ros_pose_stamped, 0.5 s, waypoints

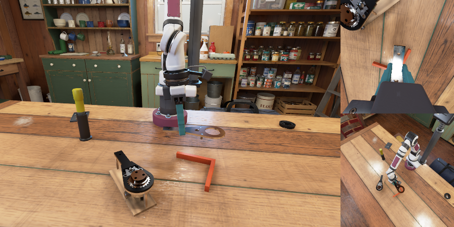R 349 77 138, -2 12 -99, -100 -8 1, 23. Camera 861 99 395, -92 -10 -38, -12 99 1
pose: {position: {x: 0.3491, y: 0.0765, z: 0.1379}, orientation: {x: -0.735, y: 0.675, z: 0.050, w: 0.039}}
gripper: {position: 0.0234}

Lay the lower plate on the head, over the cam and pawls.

pose: {position: {x: 0.4000, y: -0.0216, z: 0.1272}, orientation: {x: -0.500, y: 0.863, z: 0.035, w: 0.063}}
gripper: {position: 0.0000}
